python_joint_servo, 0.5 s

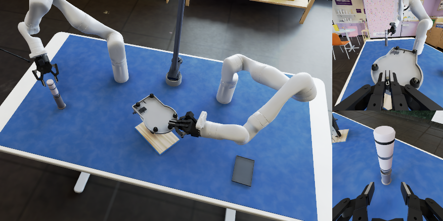R joints -64 44 27 101 -54 86 -21, 313 -647 147, 59 49 -64, 64 -77 0, 58. L joints -43 64 -63 101 -24 51 113, 471 103 236, -16 -94 -31, -99 17 0, 7. Camera 1166 220 1309, -57 -13 -81, -24 97 2
right.servo_j([-1.125, 0.776, 0.463, 1.768, -0.935, 1.506, -0.371])
right.gripper.move(0.058)
left.servo_j([-0.751, 1.115, -1.107, 1.760, -0.411, 0.887, 1.964])
left.gripper.move(0.007)

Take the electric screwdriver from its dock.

right.servo_j([-1.127, 0.777, 0.462, 1.767, -0.935, 1.508, -0.370])
left.servo_j([-0.751, 1.122, -1.103, 1.762, -0.407, 0.883, 1.968])
left.gripper.move(0.006)
